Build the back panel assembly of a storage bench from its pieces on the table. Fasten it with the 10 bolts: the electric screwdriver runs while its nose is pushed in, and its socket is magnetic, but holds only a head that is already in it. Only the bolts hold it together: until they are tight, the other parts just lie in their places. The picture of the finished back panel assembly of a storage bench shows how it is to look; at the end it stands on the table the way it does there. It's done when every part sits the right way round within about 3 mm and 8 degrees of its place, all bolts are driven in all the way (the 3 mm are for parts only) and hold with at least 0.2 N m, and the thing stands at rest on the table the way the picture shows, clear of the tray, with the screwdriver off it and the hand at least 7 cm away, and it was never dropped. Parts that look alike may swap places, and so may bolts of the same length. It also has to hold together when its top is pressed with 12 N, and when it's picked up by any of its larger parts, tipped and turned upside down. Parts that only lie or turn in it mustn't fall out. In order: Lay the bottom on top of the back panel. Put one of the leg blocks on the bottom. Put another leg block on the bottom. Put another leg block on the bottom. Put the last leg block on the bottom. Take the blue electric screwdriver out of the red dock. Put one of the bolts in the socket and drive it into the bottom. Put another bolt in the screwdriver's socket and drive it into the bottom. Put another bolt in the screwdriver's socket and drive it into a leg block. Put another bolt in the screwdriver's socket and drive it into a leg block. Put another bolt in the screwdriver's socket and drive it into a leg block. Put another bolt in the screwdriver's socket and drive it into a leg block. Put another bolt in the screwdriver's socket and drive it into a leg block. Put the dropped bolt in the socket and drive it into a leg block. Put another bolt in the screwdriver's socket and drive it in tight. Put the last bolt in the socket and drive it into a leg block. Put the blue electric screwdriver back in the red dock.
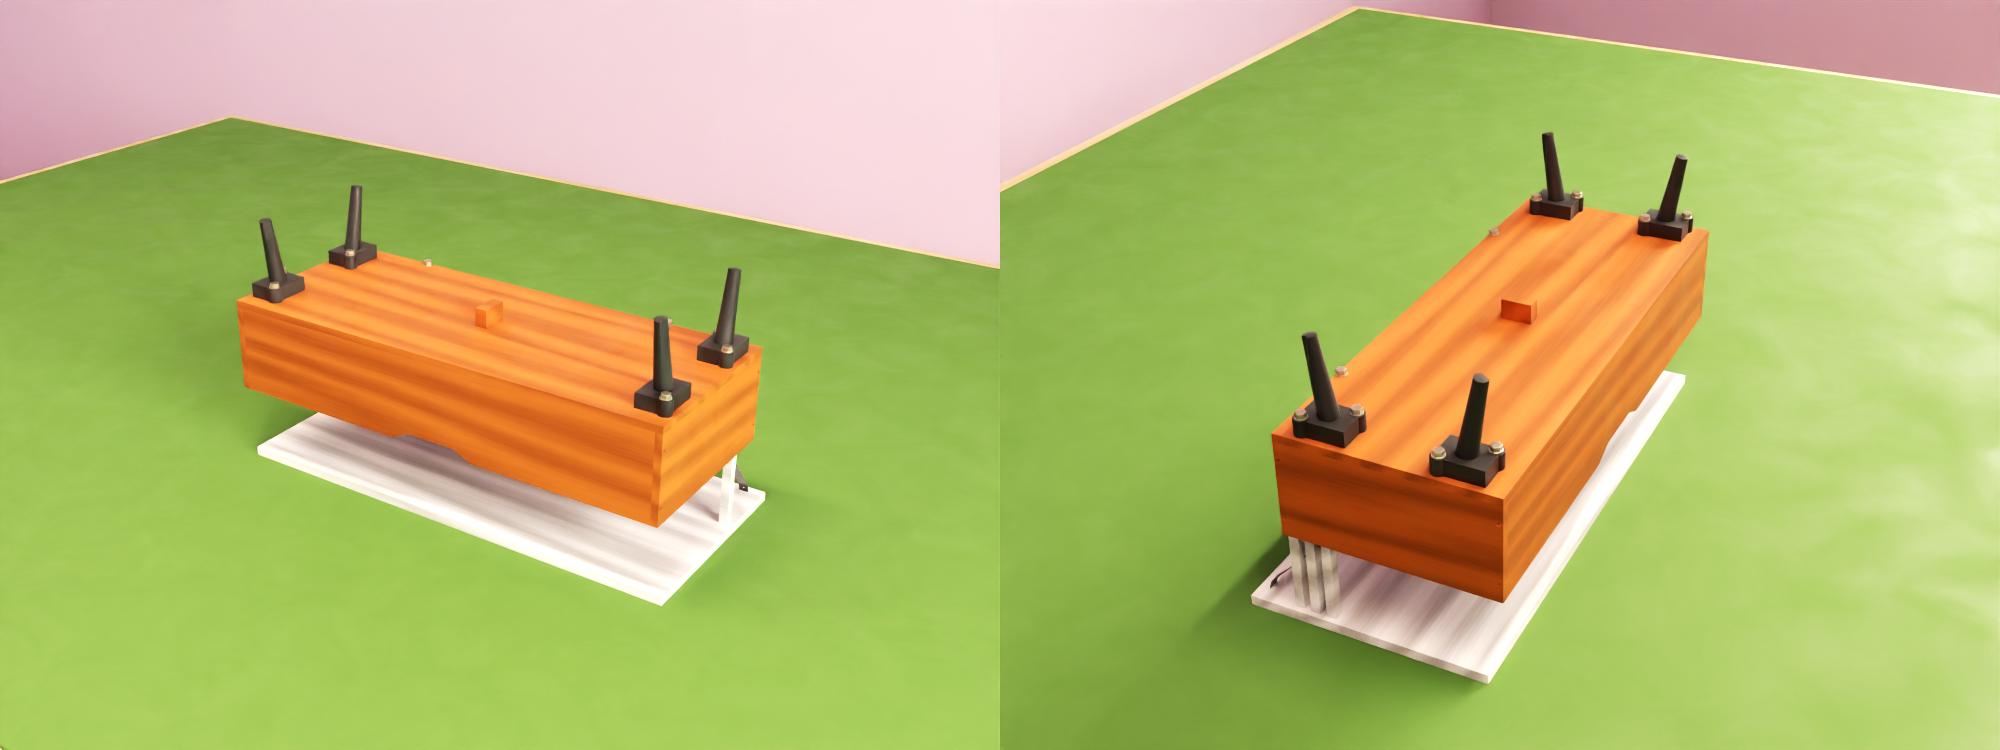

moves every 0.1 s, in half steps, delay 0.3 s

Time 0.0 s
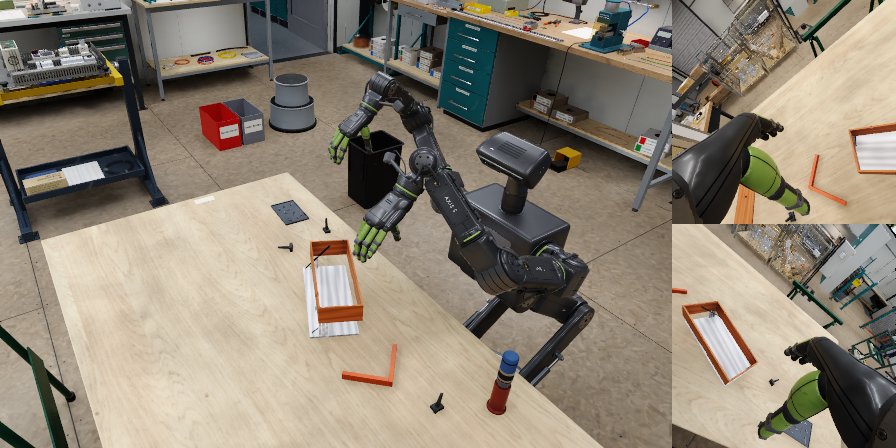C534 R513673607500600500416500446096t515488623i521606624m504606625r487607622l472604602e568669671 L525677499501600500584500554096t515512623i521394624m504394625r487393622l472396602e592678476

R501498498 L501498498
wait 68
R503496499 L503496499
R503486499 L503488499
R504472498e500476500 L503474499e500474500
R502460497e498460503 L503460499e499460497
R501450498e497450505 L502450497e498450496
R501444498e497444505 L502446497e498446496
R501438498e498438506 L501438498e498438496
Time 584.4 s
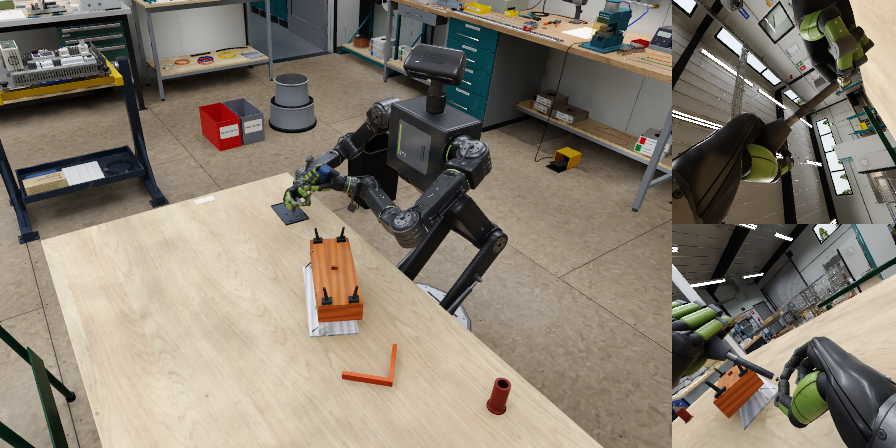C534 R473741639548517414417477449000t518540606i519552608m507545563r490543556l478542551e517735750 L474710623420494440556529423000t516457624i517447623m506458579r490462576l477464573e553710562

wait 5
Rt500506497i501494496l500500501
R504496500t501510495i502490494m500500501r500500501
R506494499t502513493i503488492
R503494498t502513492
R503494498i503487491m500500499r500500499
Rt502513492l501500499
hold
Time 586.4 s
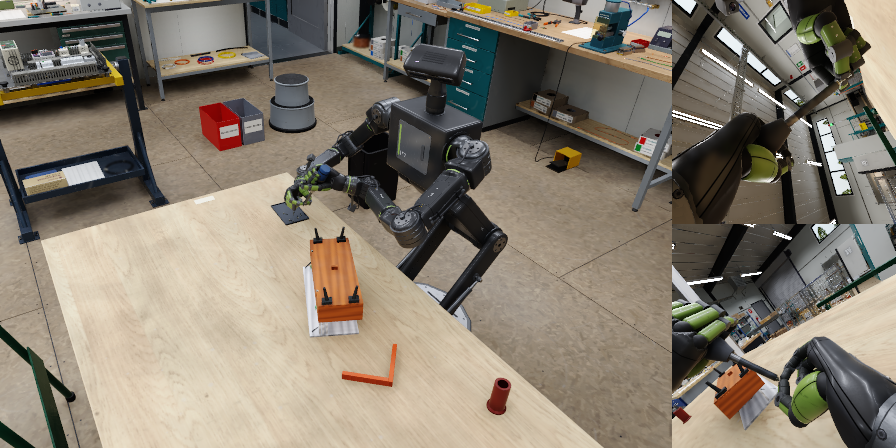C534 R473739638548520414417479449000t517540606i519552608m507545563r490543556l478542551e515732752 L474710623420494440556529423000t516457624i517447623m506458579r490462576l477464573e554709562

R509486495
R509486495
R509488495
R510488497
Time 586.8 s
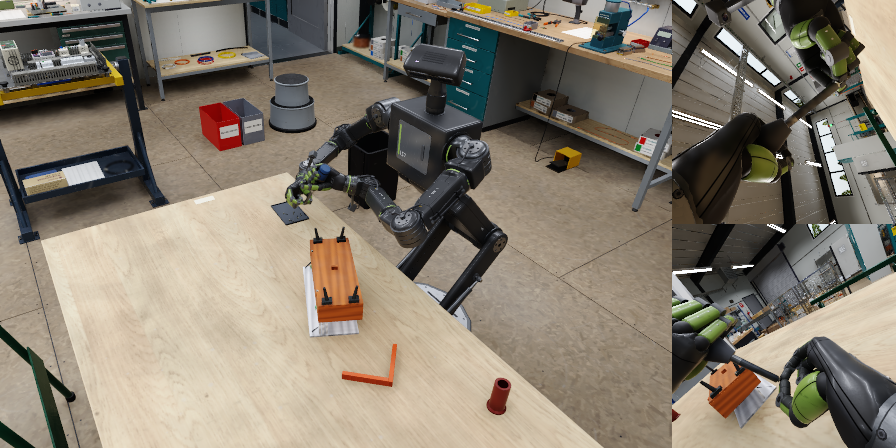C534 R474738638544526414415482451000t516540606i519552608m507545563r490543556l478542551e511726756 L474709623420495440556529422000t516457624i517447623m506458579r490462576l477464573e554709562

R508490498501498502500
hold
Rt502514492
hold
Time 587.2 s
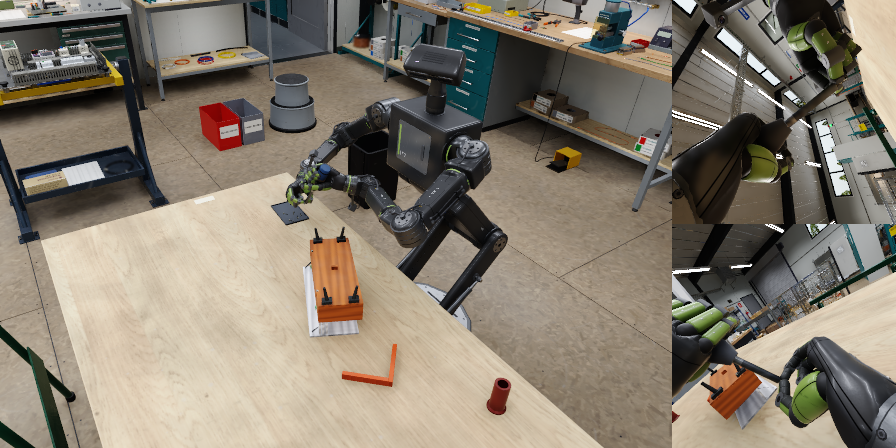C534 R474737638544526414415482451000t517540606i519551608m507545563r490543556l478542551e510725757 L474709623420495440556529422000t516457624i517447623m506458579r490462576l477464573e554709562

hold
Ri503488492
hold
Ri503487491
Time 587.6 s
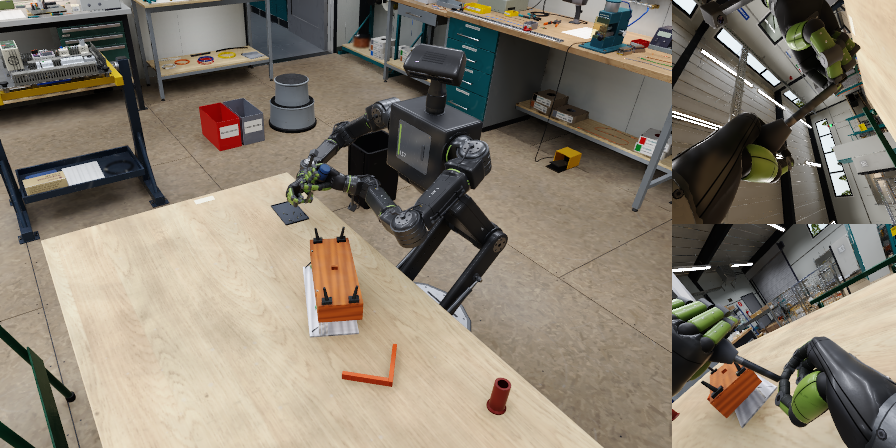C534 R474737638544527414415482450000t517541606i519550607m507545563r490543556l478542551e510724757 L474709623420495440556529422000t516457624i517447623m506458579r490462576l477464573e554709562

hold
hold
hold
hold
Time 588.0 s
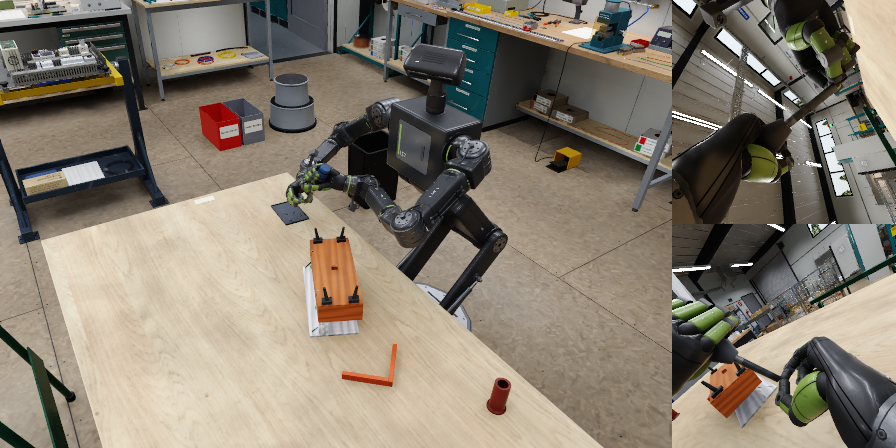C534 R474737638544527414415482450000t517541606i519550607m507545563r490543556l478542551e510724757 L474709623420495440556529422000t516457624i517447623m506458579r490462576l477464573e554709562

hold
hold
hold
hold
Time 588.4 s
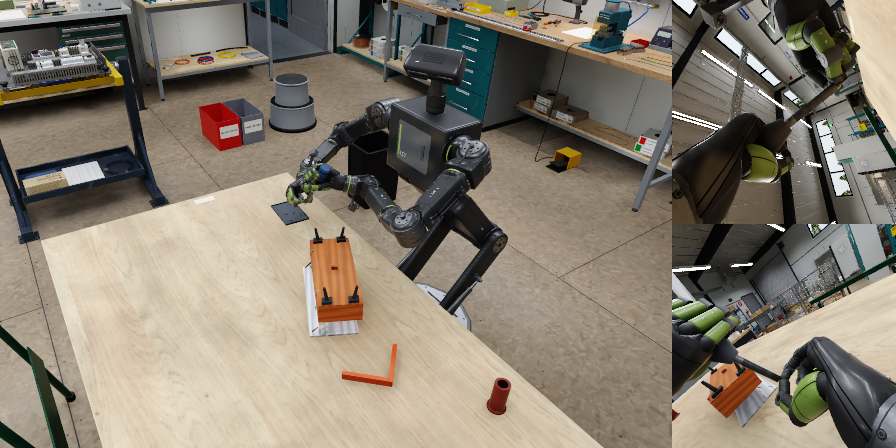C534 R474737638544527414415482450000t517541606i519550607m507545563r490543556l478542551e510724757 L474709622420495440556529422000t516457624i517447623m506458579r490462576l477464573e554709562

hold
hold
hold
hold
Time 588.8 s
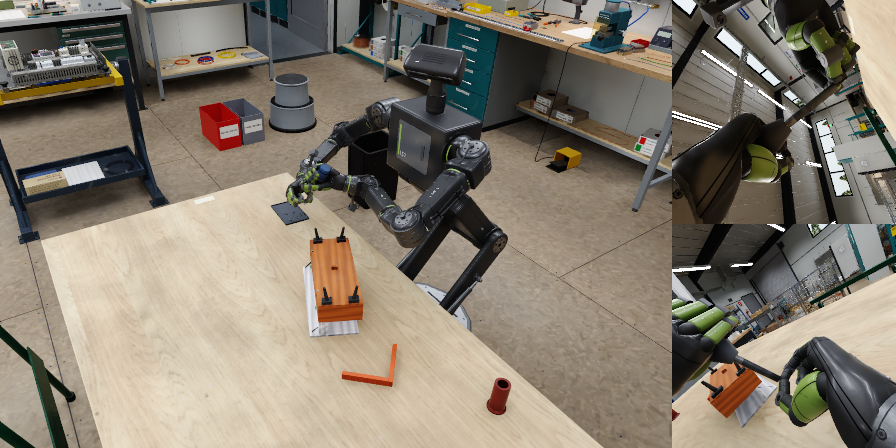C534 R474737638544527414415482450000t517541606i519550607m507545563r490543556l478542551e510724757 L474709622420495440556529422000t516457624i517447623m506458579r490462576l477464573e554709562

hold
hold
hold
hold
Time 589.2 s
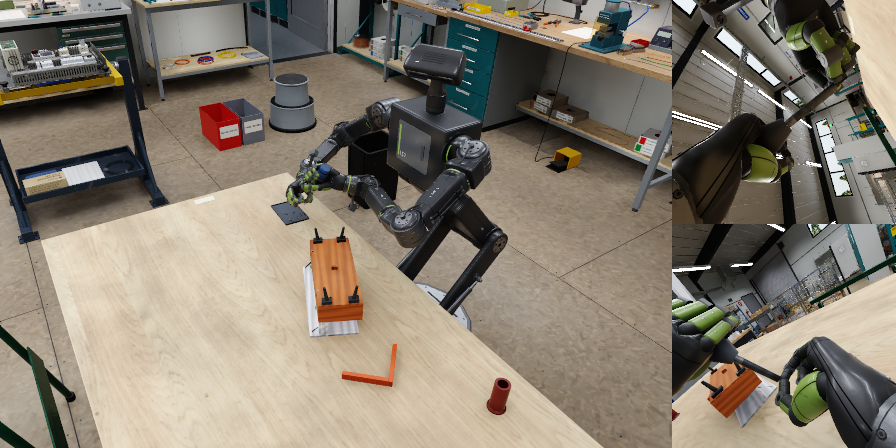C534 R474737638544527414415482450000t517541606i519550607m507545563r490543556l478542551e510724757 L474709622420495440556529422000t516457624i517447623m506458579r490462576l477464573e554709562

hold
hold
hold
hold
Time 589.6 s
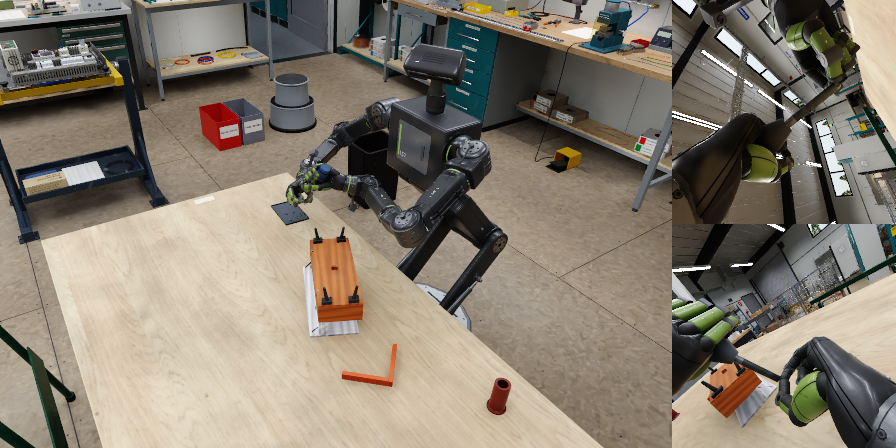C534 R474737638544527414415482450000t517541606i519550607m507545563r490543556l478542551e510724757 L474709622420495440556529422000t516457624i517447623m506458579r490462576l477464573e554709562

hold
hold
hold
hold
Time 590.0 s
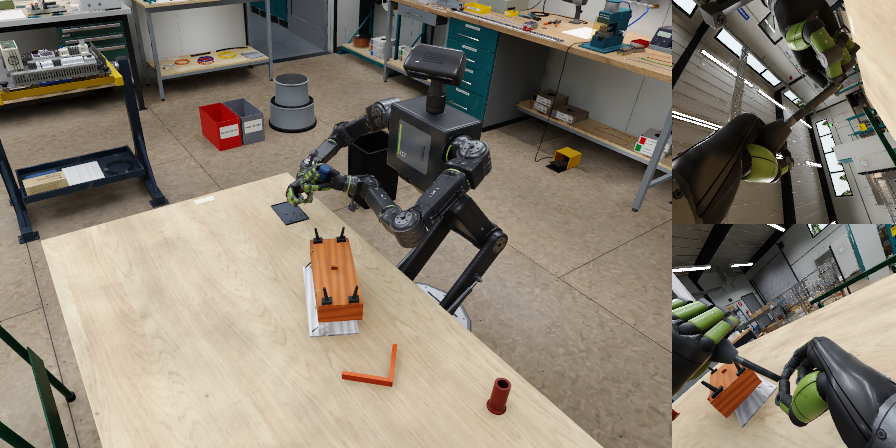C534 R474737638544527414415482450000t517541606i519550607m507545563r490543556l478542551e510724757 L474709622420495440556529422000t516457624i517447623m506458579r490462576l477464573e554709562

hold
hold
hold
hold
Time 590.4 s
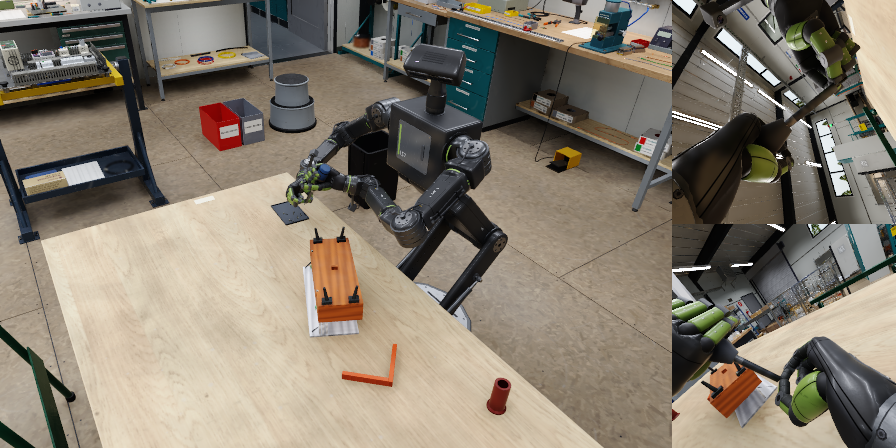C534 R474737638544527414415482450000t517541606i519550607m507545563r490543556l478542551e510724757 L474709622420495440556529422000t516457624i517447623m506458579r490462576l477464573e554709562

hold
hold
hold
hold
